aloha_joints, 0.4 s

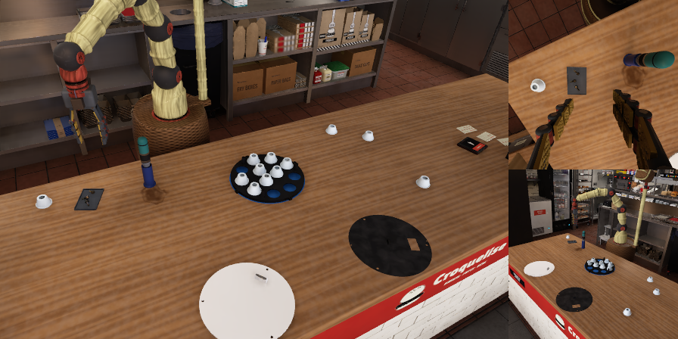R joints 43 8 21 80 1 71 -22, 463 -394 269, 1 1 -100, 36 93 2, 68. Torso joints 75. Base. Camera 1670 -444 988, -69 39 -61, 47 88 3
[0.749, 0.139, 0.370, 1.390, 0.013, 1.240, -0.390, 0.52, 0.075, 0.000, 0.000, 0.000]

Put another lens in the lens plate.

[0.867, 0.251, 0.373, 1.309, -0.003, 1.200, -0.438, 0.52, 0.075, 0.000, 0.000, 0.000]
